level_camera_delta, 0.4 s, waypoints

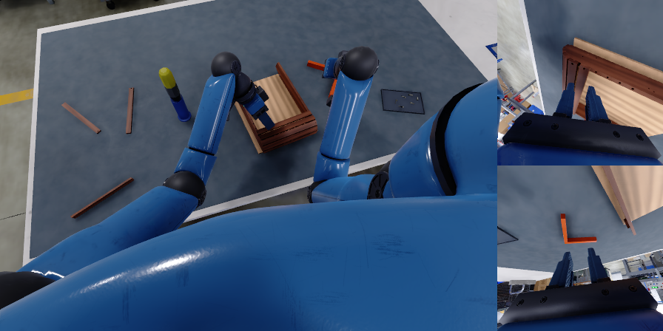R 268 561 537, 10 77 63, -99 0 15, 30. L 59 626 398, 52 84 -16, -36 39 85, 24. Base. Camera 705, 0 93 37, 100 0 0

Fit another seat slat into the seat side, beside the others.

R500500500 L440489496507489504522 B500500500
